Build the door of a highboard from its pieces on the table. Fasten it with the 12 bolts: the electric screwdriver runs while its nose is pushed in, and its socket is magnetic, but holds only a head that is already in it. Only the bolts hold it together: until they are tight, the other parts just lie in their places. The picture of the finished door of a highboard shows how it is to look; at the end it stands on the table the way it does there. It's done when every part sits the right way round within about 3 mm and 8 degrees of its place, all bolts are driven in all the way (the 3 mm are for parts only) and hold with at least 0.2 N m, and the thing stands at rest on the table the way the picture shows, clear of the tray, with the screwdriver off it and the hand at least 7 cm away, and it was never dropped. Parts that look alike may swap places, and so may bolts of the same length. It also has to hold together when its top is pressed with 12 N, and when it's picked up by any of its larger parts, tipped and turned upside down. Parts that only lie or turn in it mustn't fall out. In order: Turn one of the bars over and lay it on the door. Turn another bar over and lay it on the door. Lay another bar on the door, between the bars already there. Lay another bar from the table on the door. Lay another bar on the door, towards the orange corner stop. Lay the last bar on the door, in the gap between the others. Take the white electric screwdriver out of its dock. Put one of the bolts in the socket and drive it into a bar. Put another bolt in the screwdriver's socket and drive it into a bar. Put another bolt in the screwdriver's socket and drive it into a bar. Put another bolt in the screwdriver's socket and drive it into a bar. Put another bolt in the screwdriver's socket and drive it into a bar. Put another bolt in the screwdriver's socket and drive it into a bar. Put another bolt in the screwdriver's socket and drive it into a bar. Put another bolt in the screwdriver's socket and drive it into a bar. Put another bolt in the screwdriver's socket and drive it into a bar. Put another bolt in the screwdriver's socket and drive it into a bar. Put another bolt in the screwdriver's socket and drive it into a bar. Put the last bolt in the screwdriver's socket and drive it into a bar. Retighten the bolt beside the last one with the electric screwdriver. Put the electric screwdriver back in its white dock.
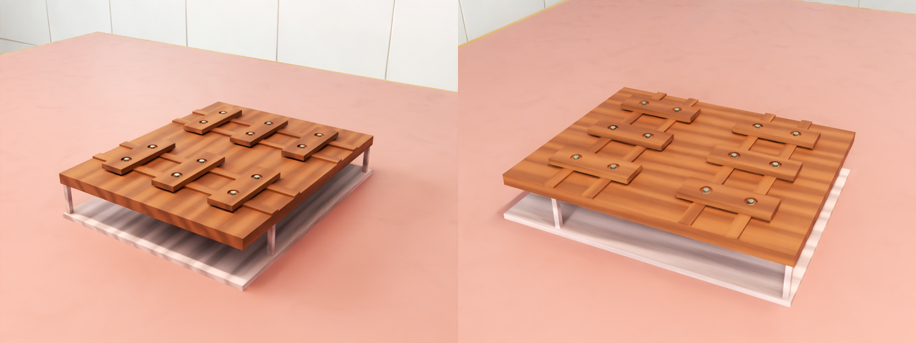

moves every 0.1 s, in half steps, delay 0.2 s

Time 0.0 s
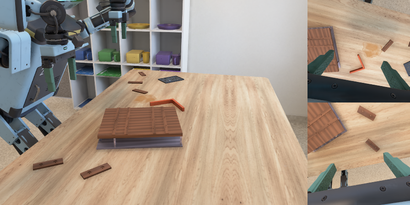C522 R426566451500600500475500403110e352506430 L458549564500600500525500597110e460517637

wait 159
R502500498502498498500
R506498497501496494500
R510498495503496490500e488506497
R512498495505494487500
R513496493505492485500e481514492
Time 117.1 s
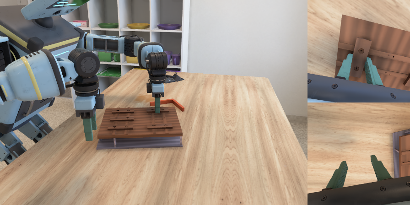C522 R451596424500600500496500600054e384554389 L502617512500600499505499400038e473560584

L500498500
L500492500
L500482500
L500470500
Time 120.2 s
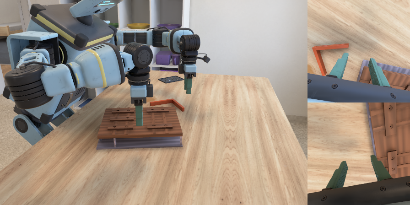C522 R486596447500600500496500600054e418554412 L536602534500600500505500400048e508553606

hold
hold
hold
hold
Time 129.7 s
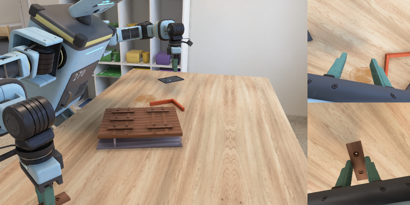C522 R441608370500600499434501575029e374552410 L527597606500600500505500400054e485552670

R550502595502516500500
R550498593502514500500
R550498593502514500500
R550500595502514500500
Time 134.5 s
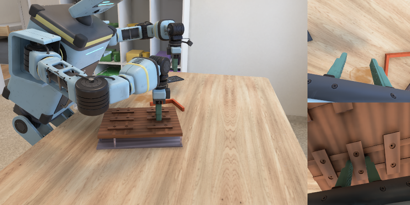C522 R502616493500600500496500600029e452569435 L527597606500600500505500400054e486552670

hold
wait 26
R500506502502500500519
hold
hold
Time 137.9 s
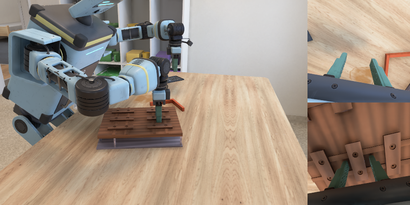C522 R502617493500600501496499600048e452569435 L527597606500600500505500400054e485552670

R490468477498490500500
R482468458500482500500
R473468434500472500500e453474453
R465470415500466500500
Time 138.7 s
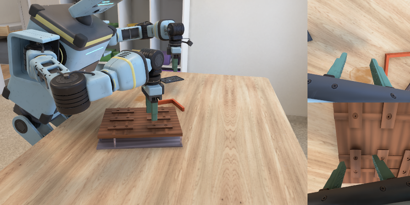C522 R494604471500600500464500593062e434561419 L527597606500600500505500400054e485552670

R462470407498460500500
R462470405498460500500
R460470408500460502500
R461470410500460502500
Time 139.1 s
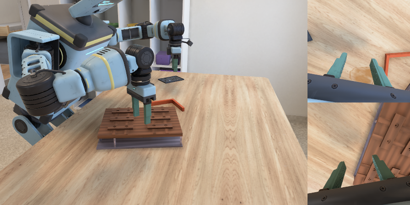C522 R485597450501600500438500579062e418558412 L527597606500600500505500400054e485552670

R462468407498462500500e436480486
R463468409498462500500
R461470410500460500500
R461470410500460500500
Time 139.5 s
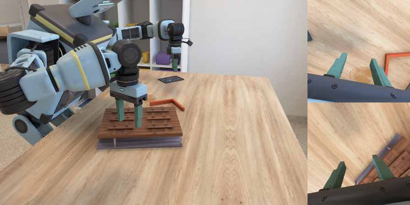C522 R477590430500600500418500557062e403554408 L527596606500600500505500400054e485552670

R462468407498460500500
R462468407498460500500
R462470407500460500500
R460470408500460502500
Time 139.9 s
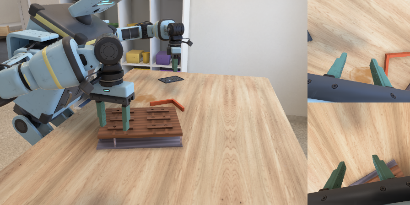C522 R468584409500600500405500530062e394552408 L527597606500600500505500400054e485552670

R463470409498462502500
R464468407498462500500
R464468405498460500500
R465470409498460500500e508482501
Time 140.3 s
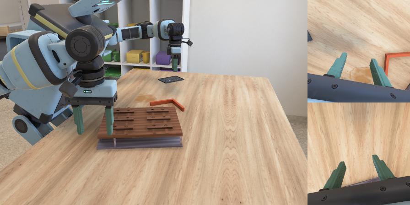C522 R460577389500600501400500501062e391551408 L527597606500600500505500400054e485552670

R467472417498464500500 Le500502500
R473478432498470500500e512474501
R481488454498480500500 Le502506500
R491492473498488500500e506486501
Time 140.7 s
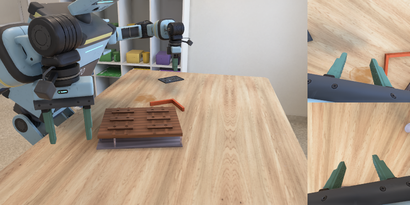C522 R452570370500600501404500473062e394547408 L527597606500600500505500400054e485551670

R495498488 L498502502e502508500
Re498494500
hold
hold
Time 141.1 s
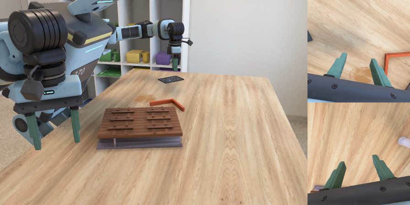C522 R450569365500600501406500465062e395546408 L527597606500600500505500400054e485552670

B499500500
B493497500
B482493500
B469488500
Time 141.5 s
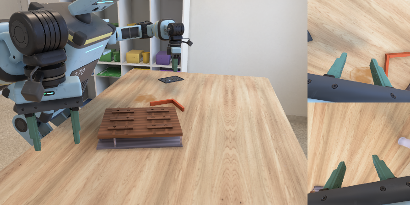C522 R450569365500600500406500465062e394545408 L527597606500600500505500400054e484551670

R492498499 B459484500
B451481500
B446479500
B443478500
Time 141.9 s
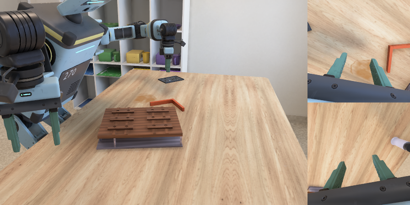C522 R434569363500600500406500465062e376545406 L511596604500600500505500400054e466551668

B443478500
B446479499
B451481499
B459484500
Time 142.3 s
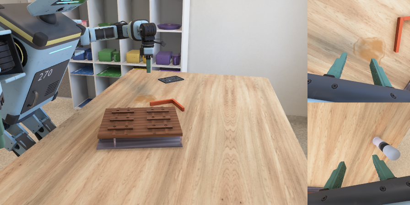C522 R407569360500600500406500465062e349545403 L484596601500600500505500400054e439551665

B468488501
B480492500
B492497500
hold
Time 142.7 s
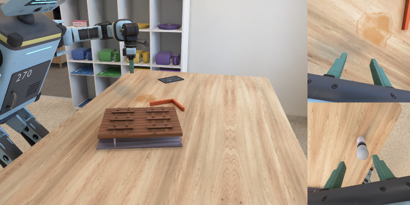C522 R389569358500600500406500465062e333545401 L466596599500600500505500400054e424551663

hold
hold
hold
hold
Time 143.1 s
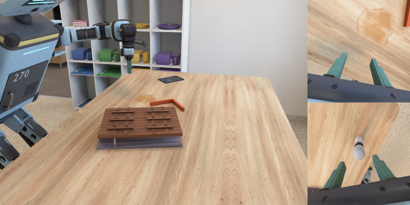C522 R389569358500600500406500465062e333545401 L466597599500600500505500400054e424551663

hold
hold
hold
hold
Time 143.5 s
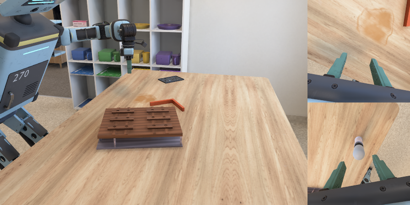C522 R389569358500600500406500465062e333545401 L465597599500600500505500400054e424551663

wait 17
R500504500
R500514500
R498528502
R498540502
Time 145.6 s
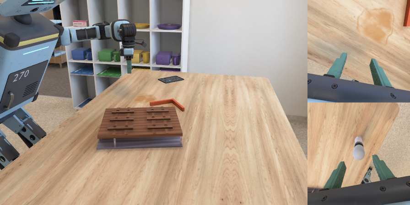C522 R389570358500600500406500465062e333546401 L465596599500600500505500400054e424551663

R500548500500500500494
R502556500
R500560500
R500558500
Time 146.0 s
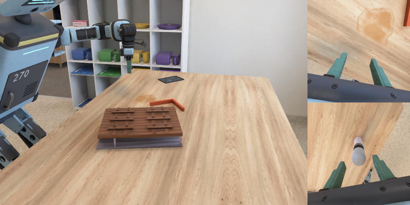C522 R388580358499600500406500465056e329549401 L465596599500600500505500400054e424551663

R498548500
R498536500
R500526500
R500518500
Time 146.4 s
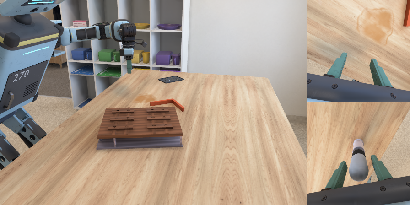C522 R388591358499600500406500465056e326551401 L465596599500600500505500400054e424551663

R500514500
hold
hold
R500500500500500498460
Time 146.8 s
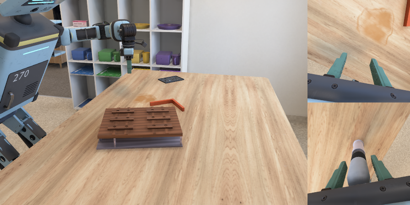C522 R388594358500600500406500465056e325551401 L465596599500600500505500400054e424551663

R500500500500500500460
R500500500500500500460
R502500500500500500460
hold
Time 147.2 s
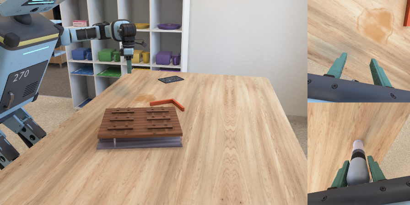C522 R388594358500600500406500465036e325551401 L465596599500600500505500400054e423551663

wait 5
R500494500
R500486500
R500474500
R500468500
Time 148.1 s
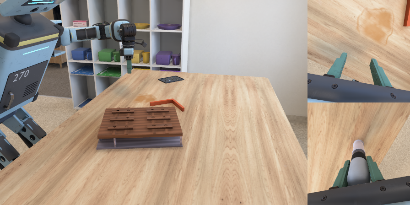C522 R388594358500600500406500465036e325551401 L465596599500600500505500400054e424551663

R500458500
R500444500
R500432500
R500422502
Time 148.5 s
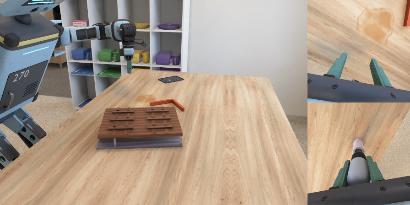C522 R388586358500600500406500466036e327550401 L465596599500600500505500400054e424551663

R498426502
R500440502e518474502
R502450500e510464503 Le500500500
R502458500e506462503
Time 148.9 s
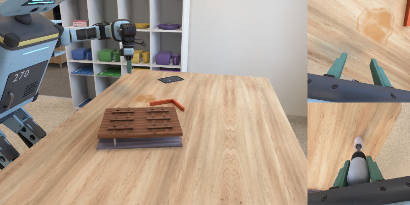C522 R388570358500600500406500466036e332545401 L465597599500600500505500400054e423550663

R500464500e505468506
R500472500
R498482500
hold
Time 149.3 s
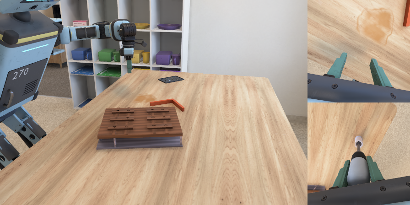C522 R388562358500600500406500465036e334539402 L465597599499600500505500400054e423551663

hold
hold
hold
hold
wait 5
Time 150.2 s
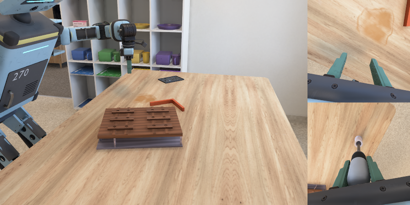C522 R388561358500600500406500465036e334539402 L465596599500600500505500400054e423551663

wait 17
B501502500
B503505500
B507509500
B510514500
B513518500
B515522500
